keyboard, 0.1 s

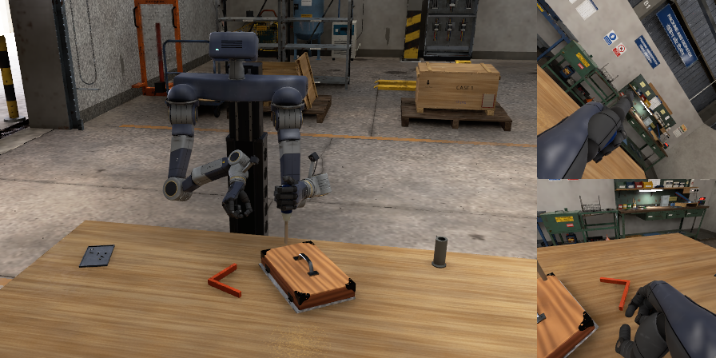R -91 810 1751, 44 78 -44, -67 -4 -74, 4, tips 17 33 107, 18 61 108, 7 44 72, -10 41 65, -21 39 60. L -10 622 1541, -97 -9 -22, -23 10 97, 0, tips 64 -96 79, 21 -40 77, 5 -38 76, -11 -36 75, -29 -47 76. Base. Camera 946, 0 35 93, 100 1 0

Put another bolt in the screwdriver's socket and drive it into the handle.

R> a22 f4 s2 i1 e2 j1 L> a17 r4 w9 e1
